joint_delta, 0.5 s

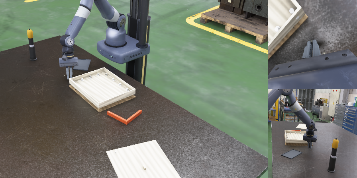R joints -12 50 84 21 37 -64, 564 157 17, 15 25 -96, 87 -50 0, 6. Torso joints 430. Base. Camera 1514 1663 1062, -60 -60 -54, -73 68 5

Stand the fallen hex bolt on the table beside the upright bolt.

R499500501500498500510 B500500500
